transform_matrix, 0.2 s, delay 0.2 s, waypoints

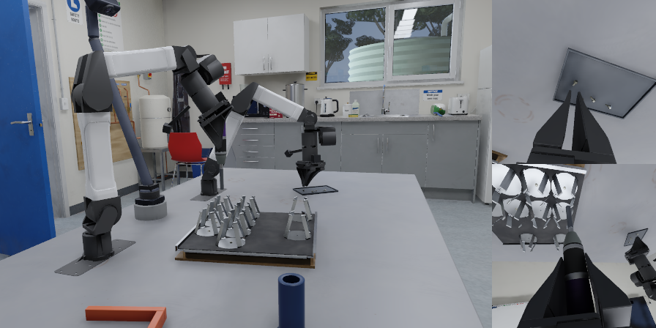R 249 -21 233, 48 26 -84, -47 88 0, 33. L 410 411 35, 5 -7 -100, 74 67 -1, 10. Camera 672 -941 344, -34 93 -16, 94 34 -3
right matrix: -0.741 -0.466 0.484 0.249 -0.389 0.885 0.256 -0.021 -0.547 0.002 -0.837 0.233; gripper: 0.033
left matrix: -0.672 0.739 0.049 0.410 0.736 0.673 -0.071 0.411 -0.086 -0.012 -0.996 0.035; gripper: 0.010

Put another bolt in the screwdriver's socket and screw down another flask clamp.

right matrix: -0.738 -0.473 0.481 0.249 -0.392 0.881 0.266 -0.022 -0.549 0.008 -0.836 0.233; gripper: 0.023
left matrix: -0.637 0.770 0.043 0.410 0.767 0.638 -0.073 0.411 -0.084 -0.014 -0.996 0.033
